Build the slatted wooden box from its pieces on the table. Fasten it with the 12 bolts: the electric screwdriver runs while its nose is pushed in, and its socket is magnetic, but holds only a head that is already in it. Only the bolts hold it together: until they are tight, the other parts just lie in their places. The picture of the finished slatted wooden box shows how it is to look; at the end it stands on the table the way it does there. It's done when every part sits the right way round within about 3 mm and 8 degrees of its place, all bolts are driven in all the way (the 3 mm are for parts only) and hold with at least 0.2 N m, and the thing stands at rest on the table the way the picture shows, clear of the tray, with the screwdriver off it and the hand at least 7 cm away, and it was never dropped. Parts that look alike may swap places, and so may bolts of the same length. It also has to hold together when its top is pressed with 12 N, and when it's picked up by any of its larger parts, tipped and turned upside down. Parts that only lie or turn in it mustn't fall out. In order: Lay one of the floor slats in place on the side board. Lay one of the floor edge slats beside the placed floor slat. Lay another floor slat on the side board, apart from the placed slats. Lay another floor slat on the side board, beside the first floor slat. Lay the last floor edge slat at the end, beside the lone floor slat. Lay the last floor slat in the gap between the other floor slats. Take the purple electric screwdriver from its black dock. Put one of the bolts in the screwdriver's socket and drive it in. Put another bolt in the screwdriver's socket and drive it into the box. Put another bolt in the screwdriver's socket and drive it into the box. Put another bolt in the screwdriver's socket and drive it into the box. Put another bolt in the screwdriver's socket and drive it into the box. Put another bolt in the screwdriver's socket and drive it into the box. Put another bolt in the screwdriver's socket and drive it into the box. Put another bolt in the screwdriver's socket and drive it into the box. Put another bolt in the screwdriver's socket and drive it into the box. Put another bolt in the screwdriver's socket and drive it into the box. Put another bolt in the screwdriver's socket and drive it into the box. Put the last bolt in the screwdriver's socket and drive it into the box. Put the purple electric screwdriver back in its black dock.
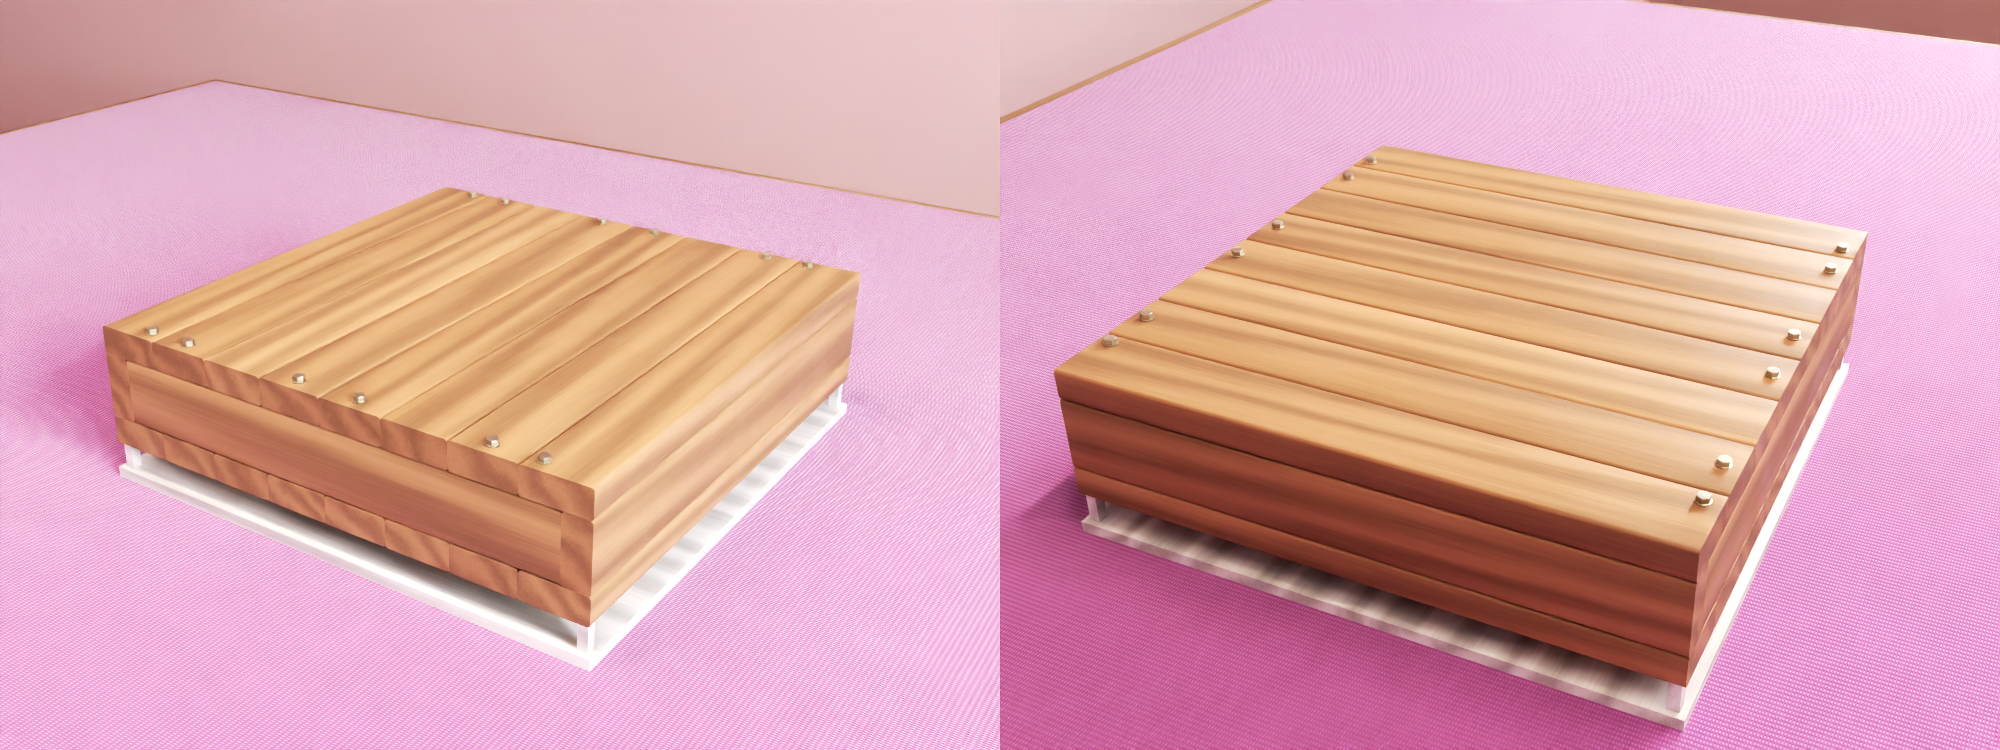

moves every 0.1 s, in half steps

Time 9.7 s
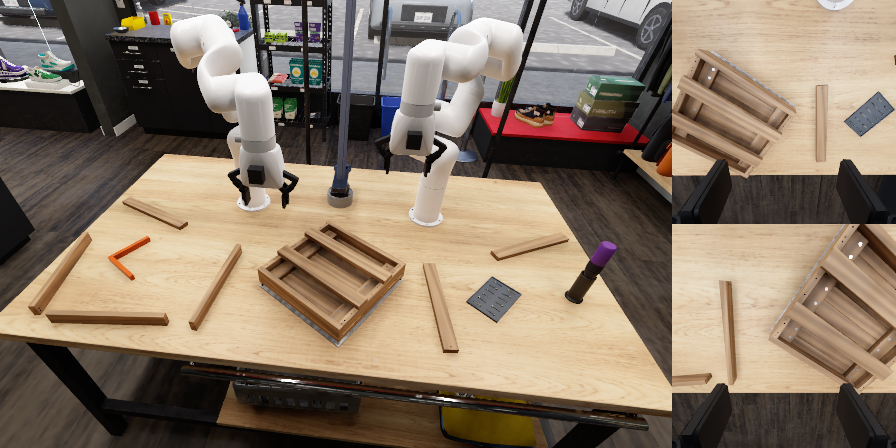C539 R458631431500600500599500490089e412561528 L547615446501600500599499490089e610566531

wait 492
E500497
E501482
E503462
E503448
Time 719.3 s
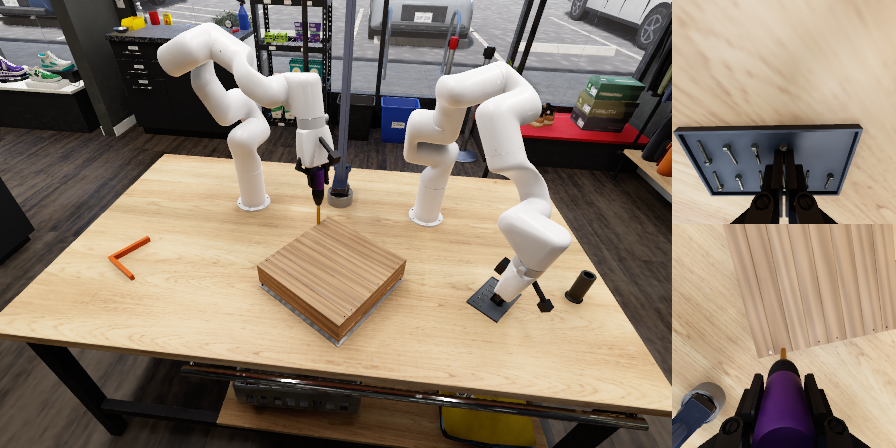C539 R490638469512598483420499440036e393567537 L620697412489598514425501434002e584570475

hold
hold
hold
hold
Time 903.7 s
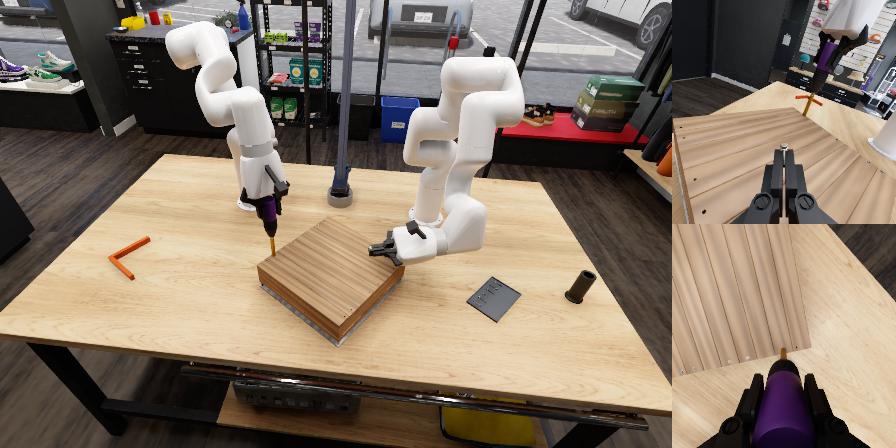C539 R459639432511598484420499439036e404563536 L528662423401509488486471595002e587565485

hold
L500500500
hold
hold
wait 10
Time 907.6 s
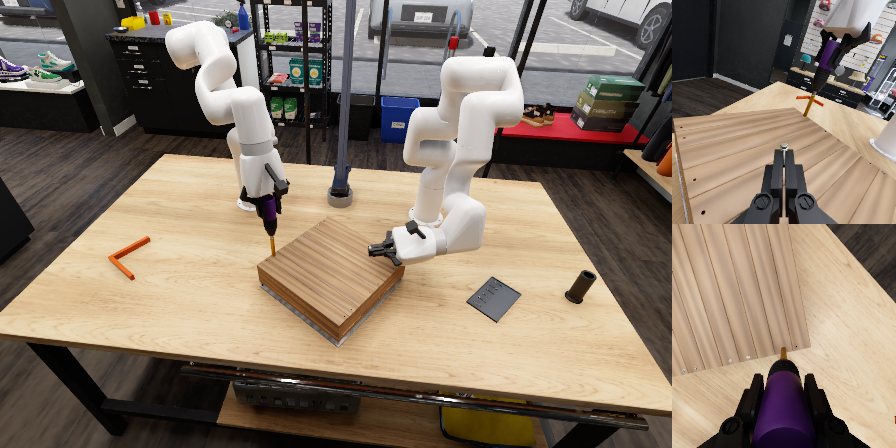C539 R459638433511598484420499440036e404563536 L528662423401509487485471595002e587565486

R526456497502498500500
R547444491502496498500
R571452491500494500500
R593456488500492500500
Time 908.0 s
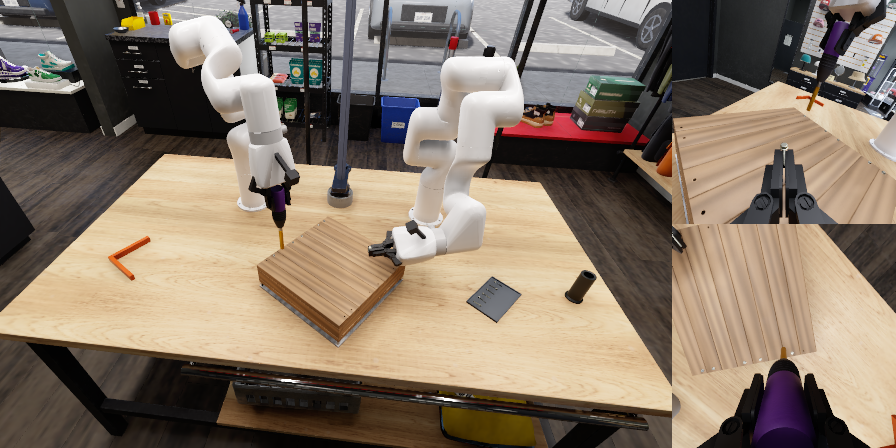C539 R468629431511598485422500438036e408562533 L528662423401509487485471595002e587565486

R605458485500490500500
R605460483498492500500
R606460479498492500500
R608462477500490500500
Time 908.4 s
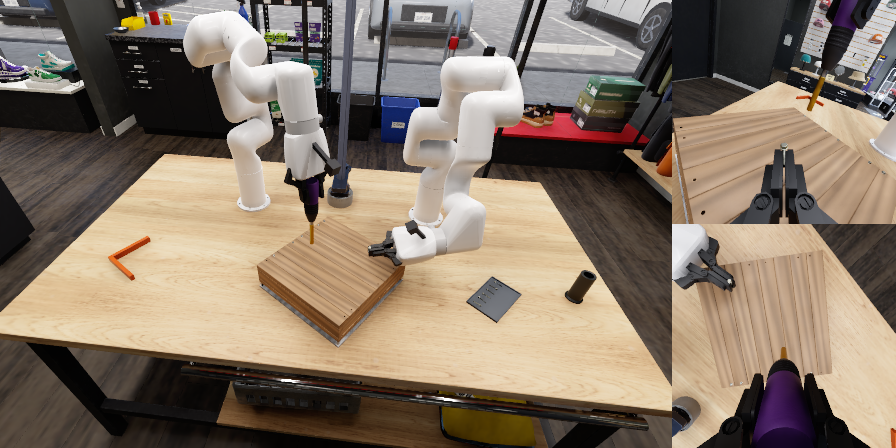C539 R490621428512598486426499433036e422560524 L528662423401509487485471595002e587565486

R604460475500490498500
R602460479498492498500
R601464483498492498500
R587478487500494500500
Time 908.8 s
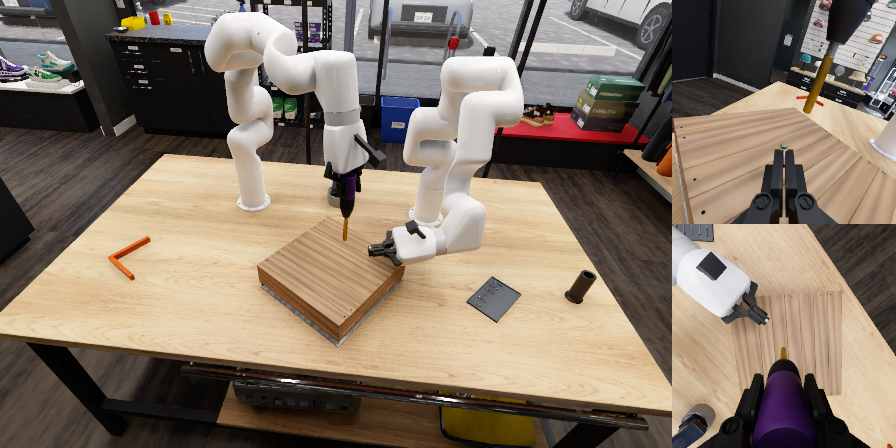C539 R512614424513598487431500428036e438563516 L528662423401509487485471595002e587565486

R565490487498496500500
R551500491
R533506492
R517504494500500498500e516506498
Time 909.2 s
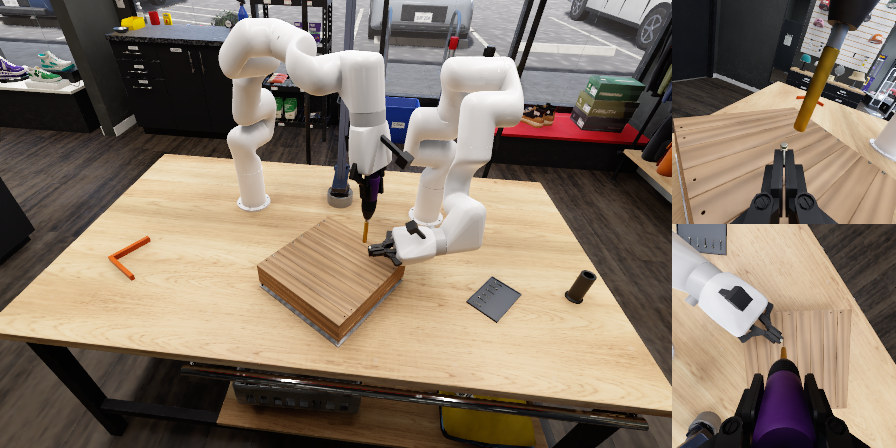C539 R523614422513598487432499427036e447566511 L528662423401509487485471595002e587565486

hold
hold
hold
hold
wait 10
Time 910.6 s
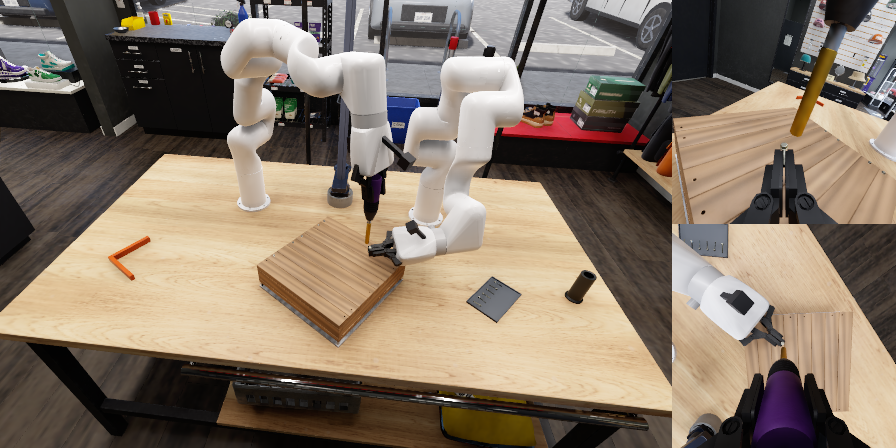C539 R524614422514598486432499427036e448566512 L528662423401509487485471595002e587565486

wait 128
R506502497
R513506493
R515510494
R508508497
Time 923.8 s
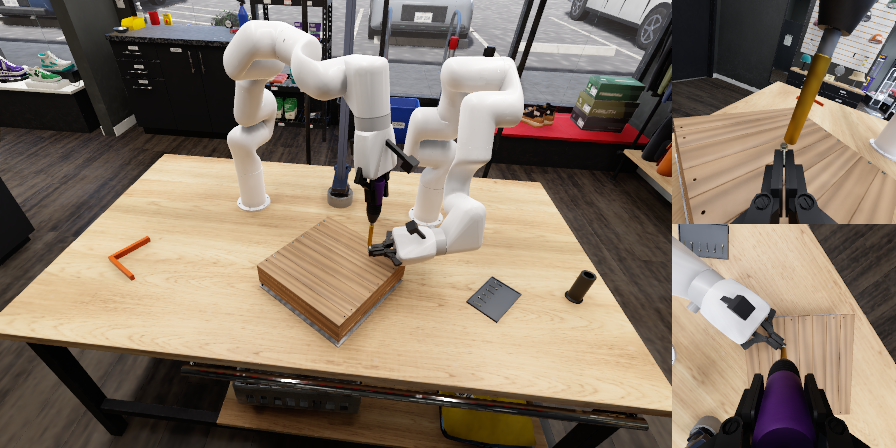C539 R526616421514598487432500427036e450567510 L528662423401509487485471595002e587565486

R502506498
R500506500 L500498500
R500506500
R500506498
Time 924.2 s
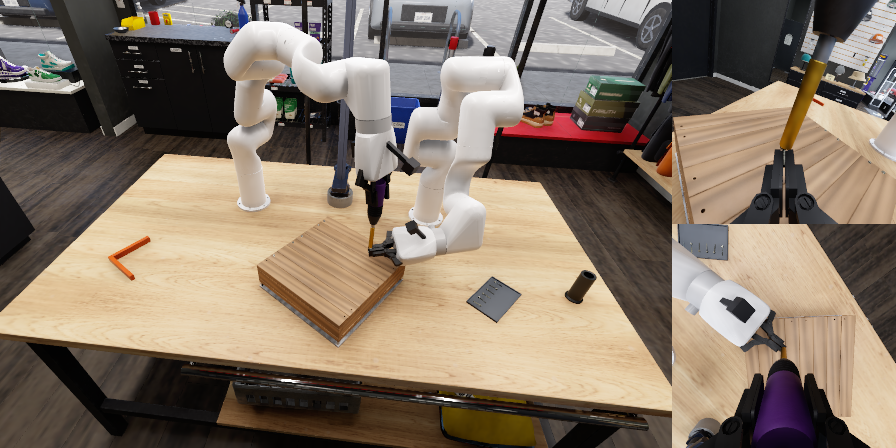C539 R526617421514598486432499427036e450567510 L528662423401509487485471594002e587565486

R502506496
R502504496
R502502498 L500498498488500499500
L500498496474500497500
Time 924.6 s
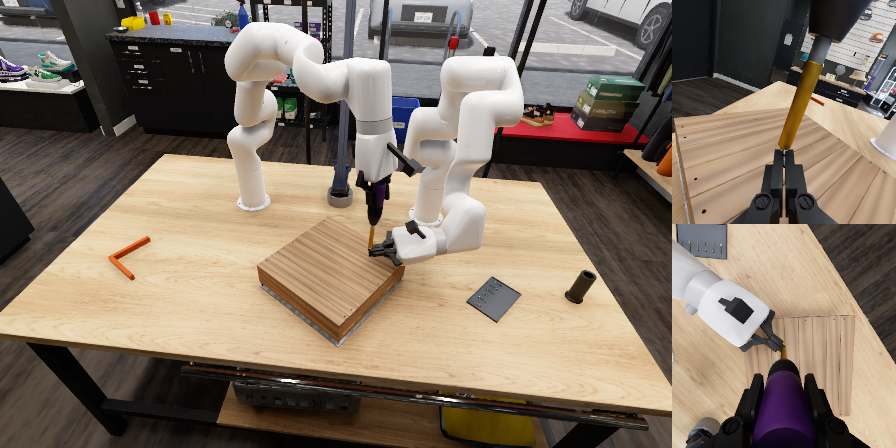C539 R527617420513598487432499427036e451568510 L528662422401509487485474595002e587565486

L501500494463500496500
R500502502 L501500494461502494500
L501500494469500495500
hold
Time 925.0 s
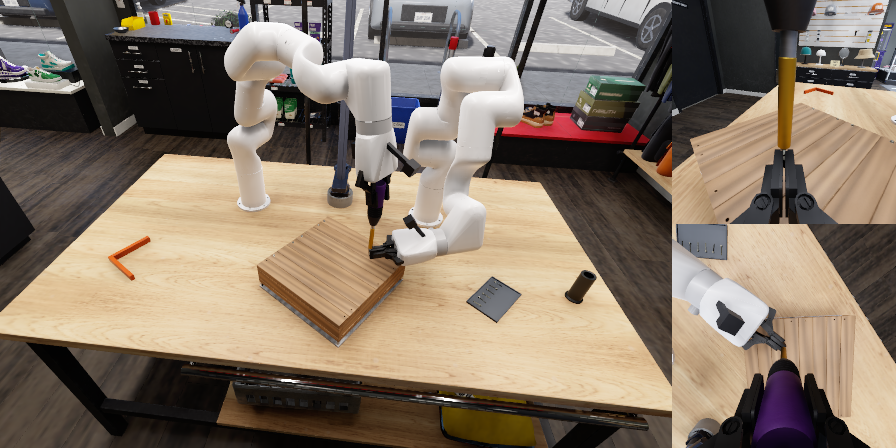C539 R527617420514598486432499427036e450567510 L529662421402510485485498599002e587565486

hold
hold
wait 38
R502500500
R502500500500510498500
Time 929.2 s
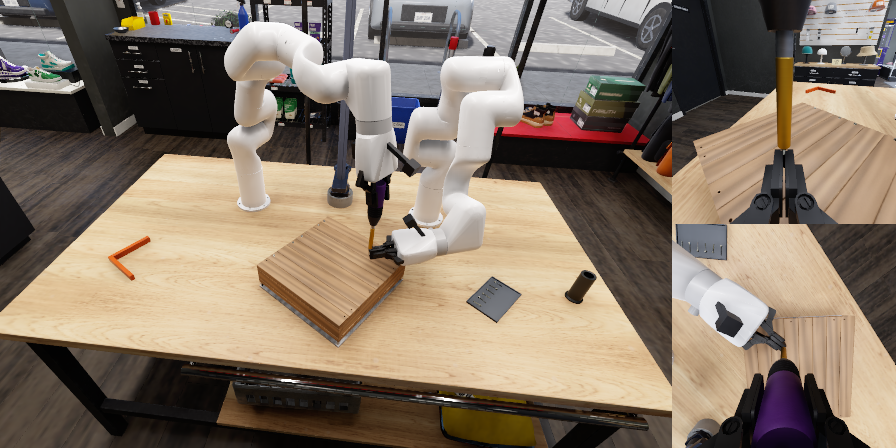C539 R527617420513598486432499427036e450568510 L529662421402510484484499599002e587565486

R500500500500526498500
R500500500500536498500
R500500500500540498500
R500500498500540498500
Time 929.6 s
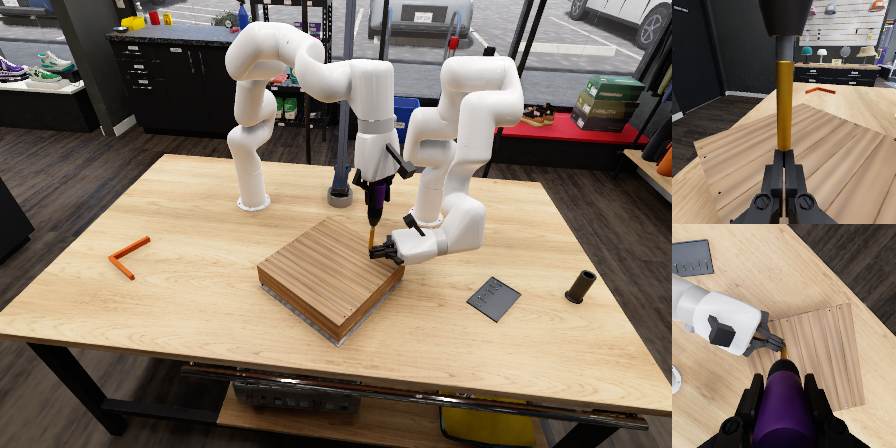C539 R526617420510598483417499444036e451567511 L529662421402510485484500599002e587565486

R500498498500540498500
R500498500500530500500
R502498500500514500500
hold
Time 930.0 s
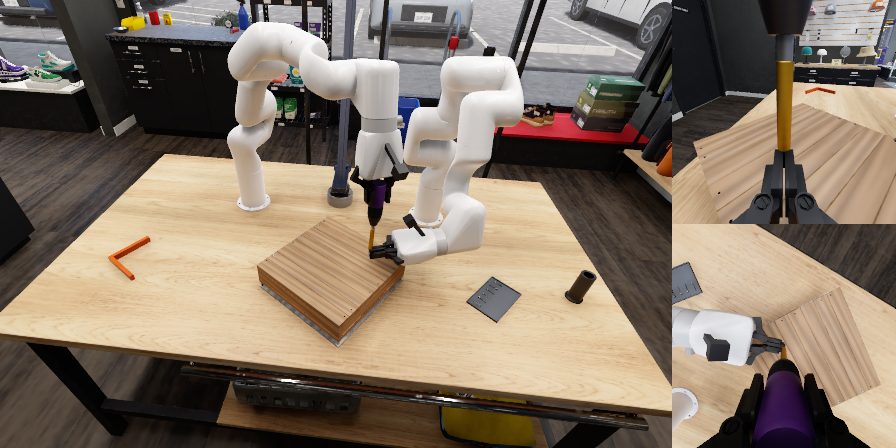C539 R526617420506598481407499462036e452568511 L529662421402510485484500599002e587565486

hold
hold
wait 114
L498500500500500500514
L498500500500500500510
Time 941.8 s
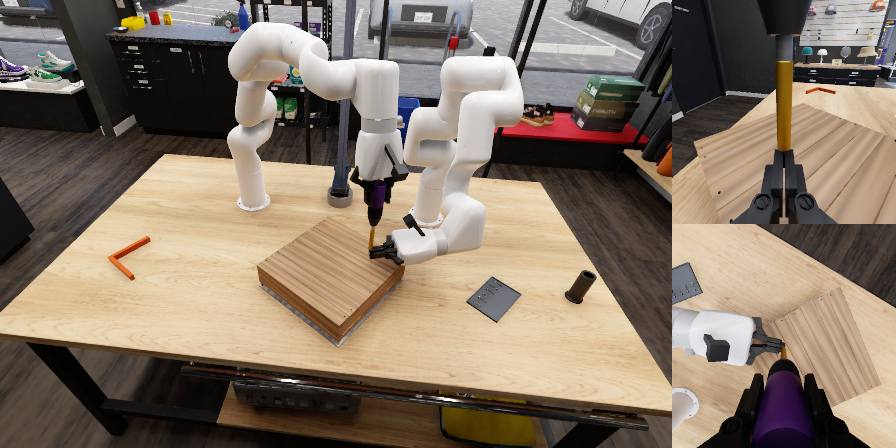C539 R526617420506598482407499462036e453568511 L529662421402510484484499599002e587565486

hold
L500500500
hold
hold
L502500500
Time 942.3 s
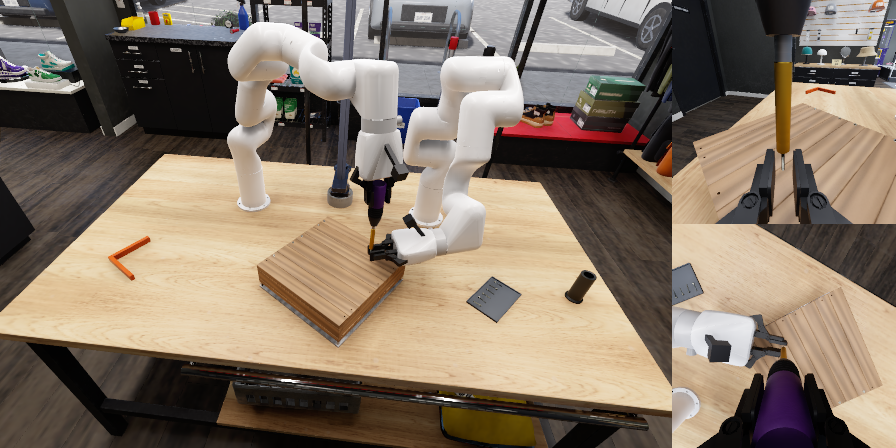C539 R527617420507598482407500462036e452568511 L528662421402510484484499599016e587565486

L508500501
L516500502502500500493
L531502505506500497500
R496498500 L545506507511498493500
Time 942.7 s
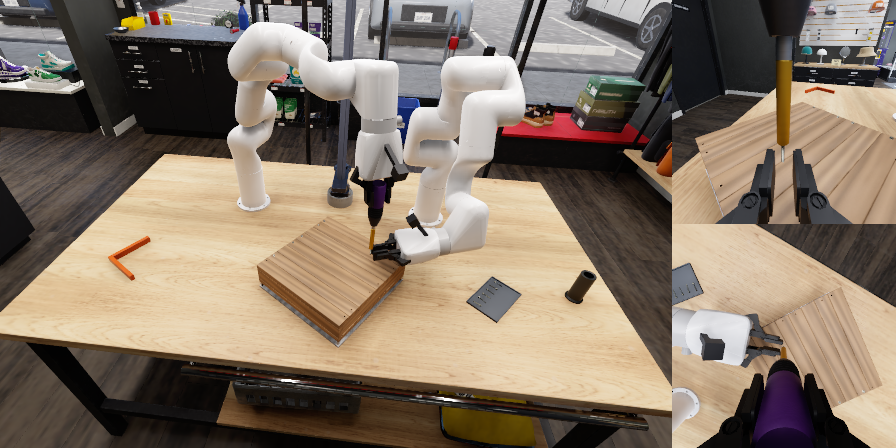C539 R527617420507598482407500462036e452568511 L531662422402510485484499599016e588565486

R484500504 L563510507525496485500
R466502506500496500500 L575516508540494478500
R445502508500494500500 L585520503553490472500
R423504510500492500500 L587528505561486469500
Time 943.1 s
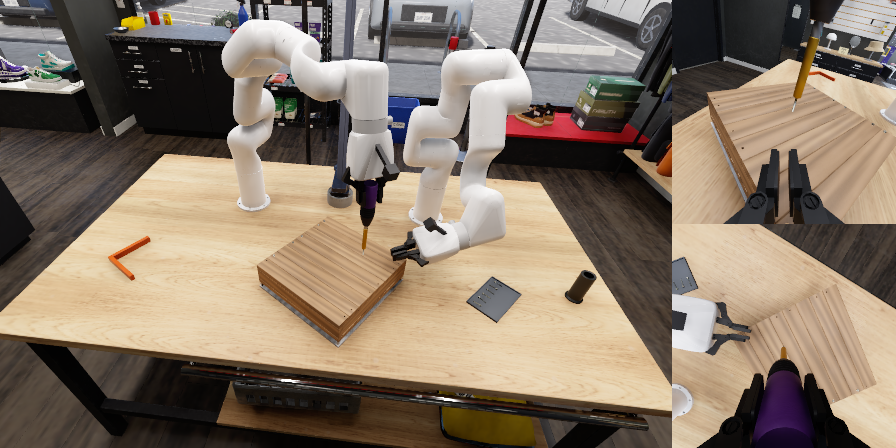C539 R520618421507598482408499460036e447565513 L546666423405528485478475594008e591562494

R405508512500490500500 L585528503565480469500
R395510511502490500500 L585526503565476467500
R390512509502488500500 L583524501565472467500
R388510508502488500500 L587524501563468465500
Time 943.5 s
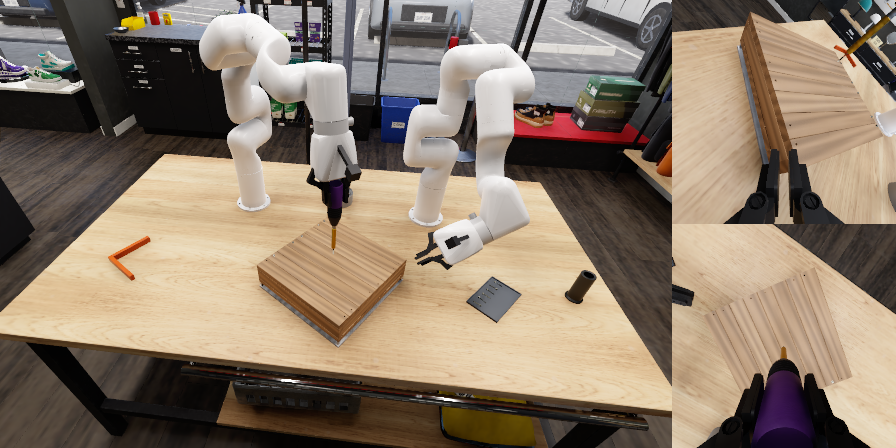C539 R502620423508598482411499454036e430561520 L562671424415551489458446573008e592561501

R390514509502488500500 L585526503559466466500
R391514513500488500500e419500531 L587526503555462464500
R385514512500488500500 L589528505552458462500
R395512513502488500500 L587528503550456461500
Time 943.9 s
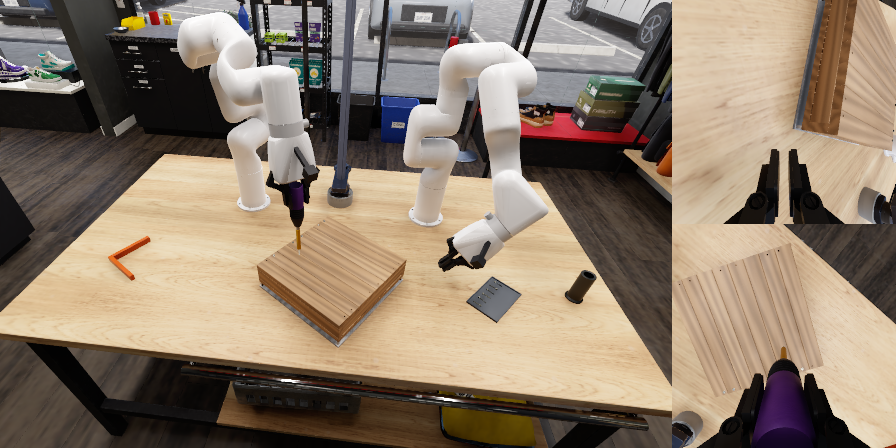C539 R475623425511598483416500446036e414561527 L582677425435576495426439528008e592561503

R403516512502490502500 L587530503546452461500
R414514509500492500500 L589530501544450459500
R439516508500494500500 L587530505538448460500
R461512508e473508511 L587528505534448458500
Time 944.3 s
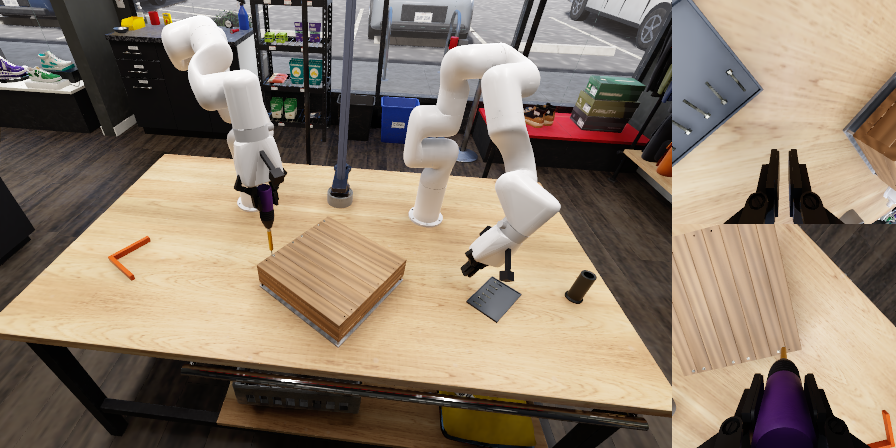C539 R458627427512598484420500440036e404563533 L601683426459591502410460481008e593561501

R480508504500498502500 L585528509532448456500
R490504499 L579526506528450459500
L565530505521458466500
R500500500 L549534505515468474500
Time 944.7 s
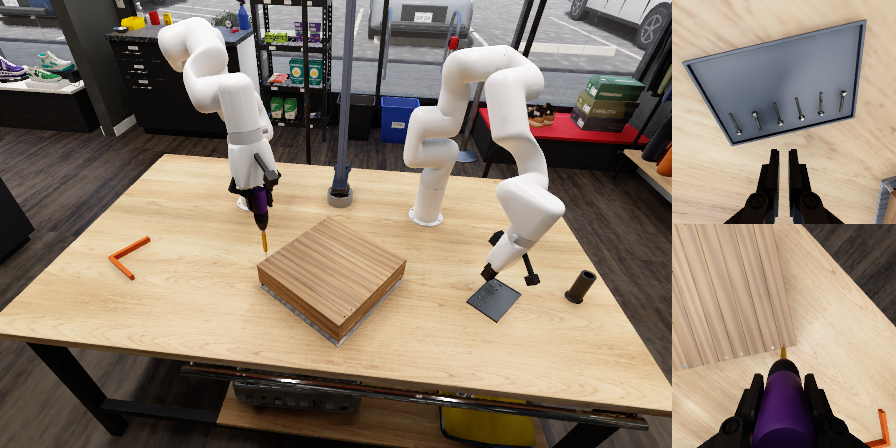C539 R455629428511598484420499439036e402563533 L617688427482598510417491445008e594562496

L528532501510482483500
L514526499505492491500
L504516500502498496500
L502508500
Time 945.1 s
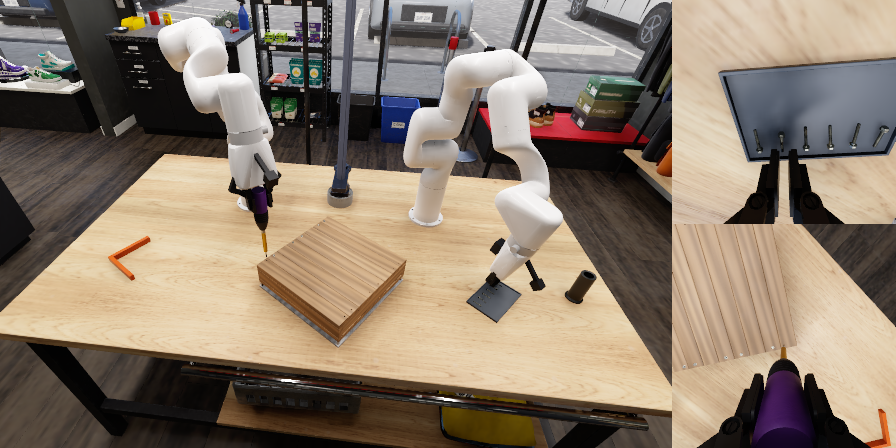C539 R455629428511598484420499440036e402563533 L621694428489598514422500438008e594563490

L500502500
hold
hold
hold
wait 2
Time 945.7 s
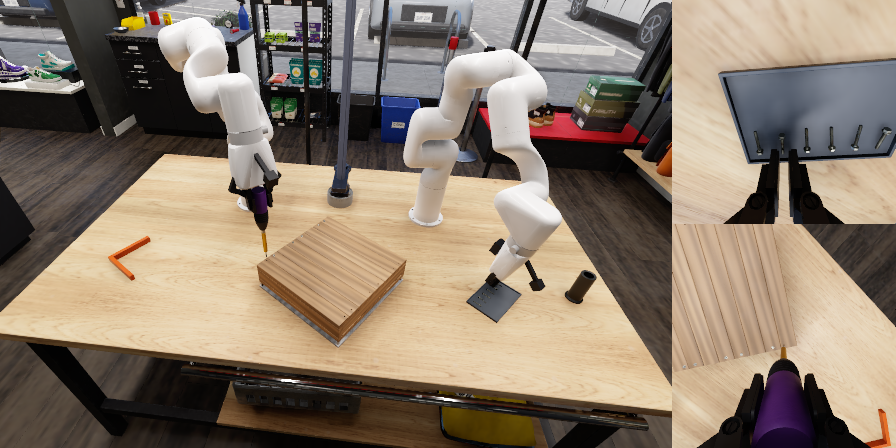C539 R455629428511598484420499440036e402563533 L621694428489598514422500438008e594564490

hold
hold
hold
hold
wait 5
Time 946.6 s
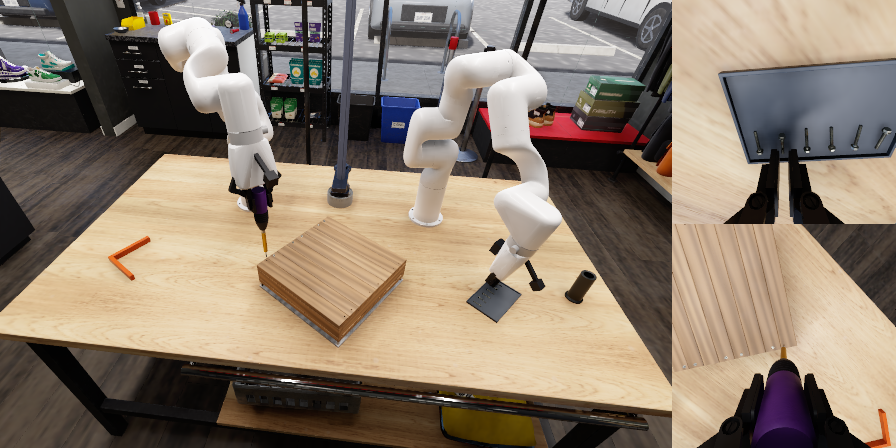C539 R455629428511598484420499440036e402563533 L621694428489598514422500438008e594564490

hold
hold
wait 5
R500500500
R498500500
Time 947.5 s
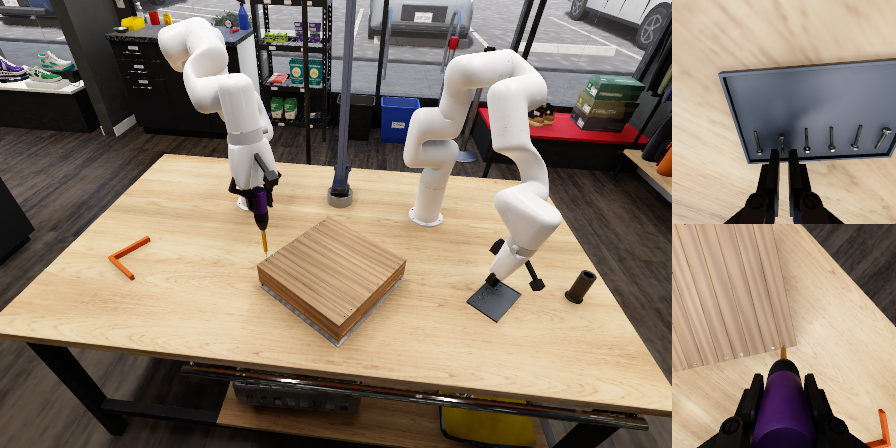C539 R455629428511598484420499440036e402563533 L621694428489598514422500438008e594564490

R496506500
R496508498
R498510500
R500506500
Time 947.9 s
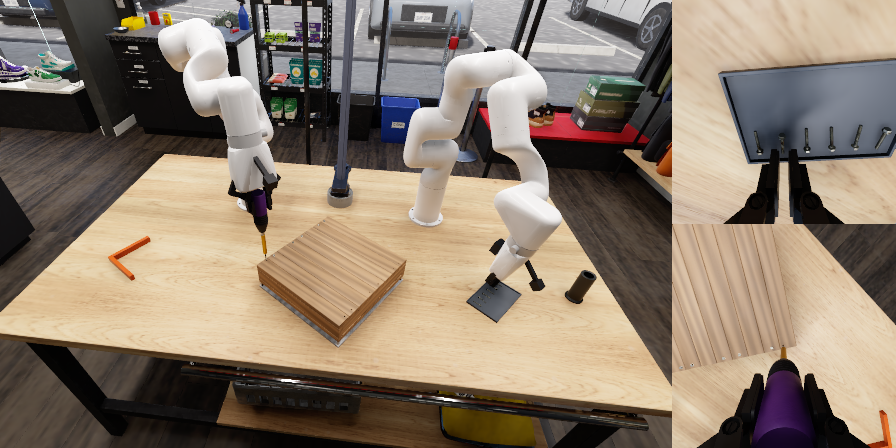C539 R455631427511598484420499440036e402563533 L621694428489598514422500438008e594564490

R500506502
R498504500
R498504500
R500504500
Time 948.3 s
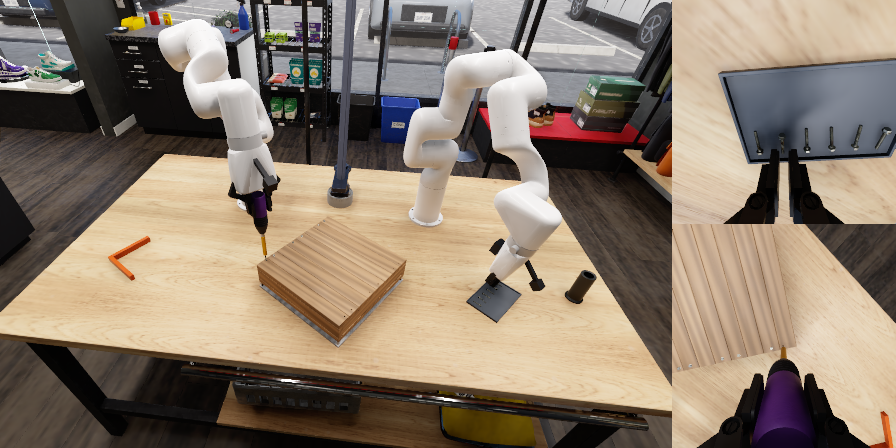C539 R454632427511598484420499440036e402563533 L621694428489598514422500438008e594564490

R500508502
R500512502
R498514502
R498514502
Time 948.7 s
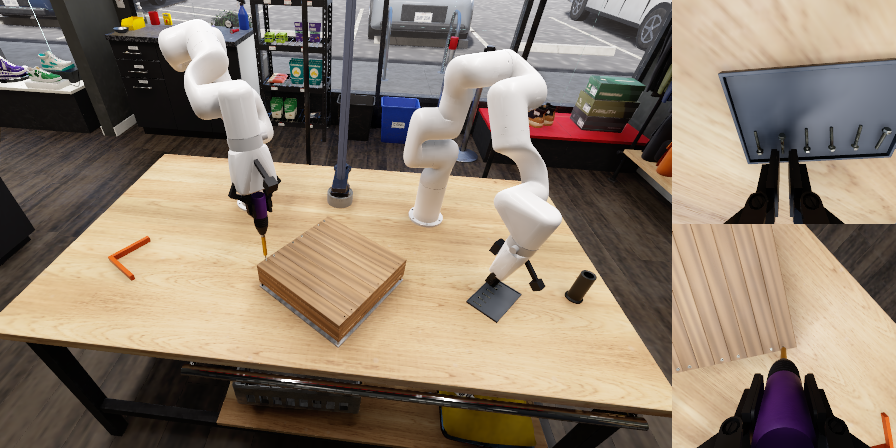C539 R455633427511598484420499439036e402563533 L621694428489598514422500438008e594564490

hold
hold
hold
hold
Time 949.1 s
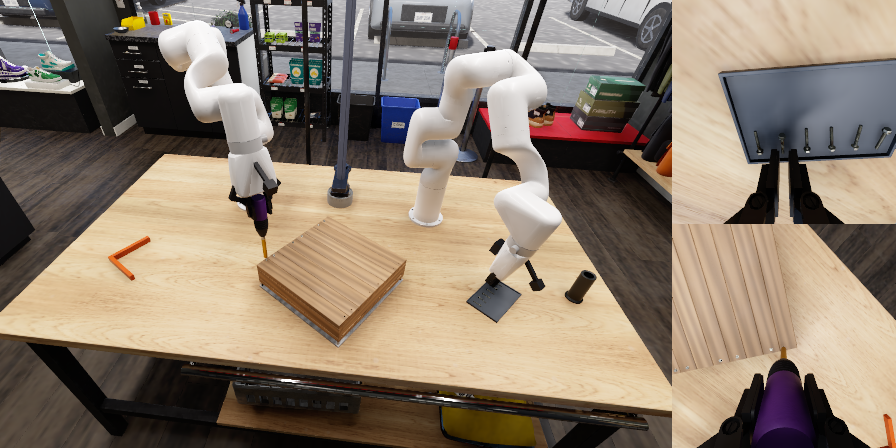C539 R454635428511598484420499440036e402563533 L621694428489598514422500438008e594564490

hold
hold
hold
hold
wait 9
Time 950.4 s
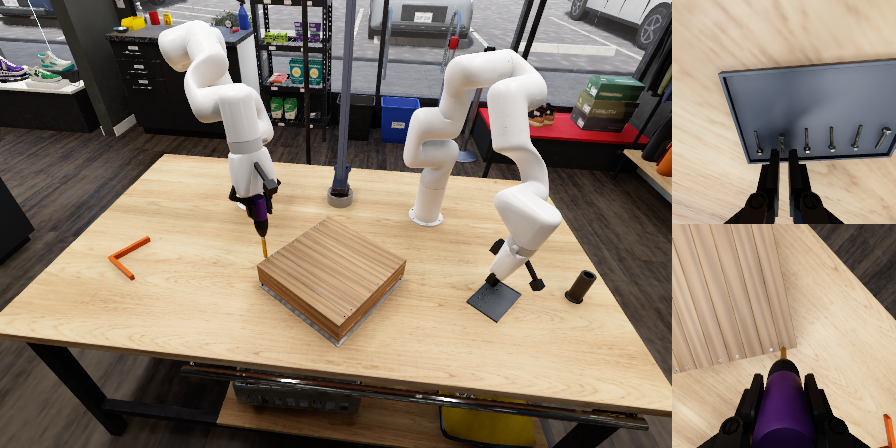C539 R454635428511598484420499440036e402563533 L621694428489598514422500438008e594564490

hold
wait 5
L500502500500498500500
L502506500500496500500
L504508500500496500500
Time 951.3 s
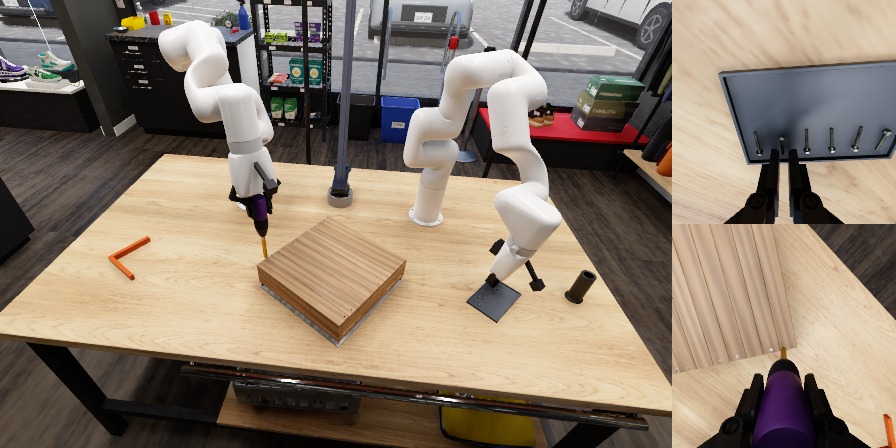C539 R454635428511598484420499440036e402563533 L621694428489598514422500437008e594564490

L504506500500496500500
L502504500
L502506500
L500506500
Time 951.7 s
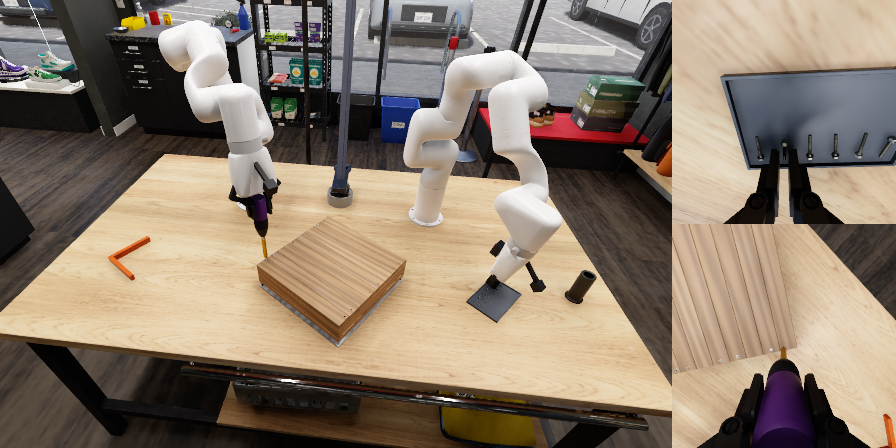C539 R454635428511598484420499440036e402563533 L622696428489598514423500436008e594564489

L500506500
L498506500
L500506500
hold
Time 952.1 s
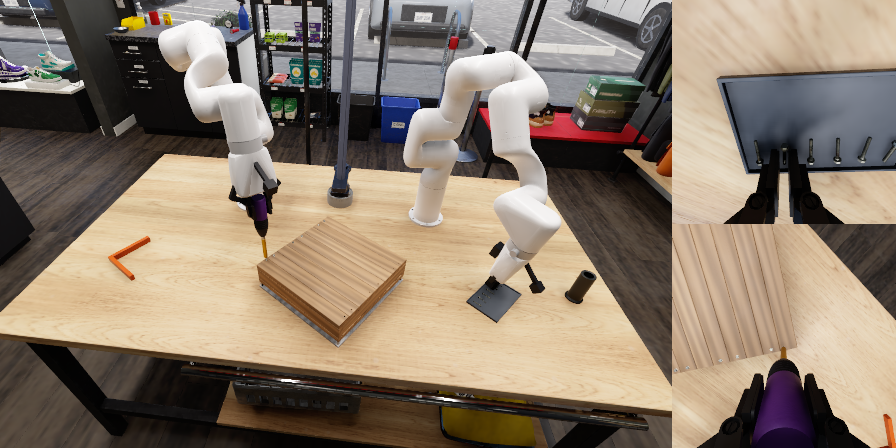C539 R454635428511598484420499440036e402563533 L622697428489598514423500436008e594564488

L500500500
hold
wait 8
R500500500 L500500500500500500492
R500504500
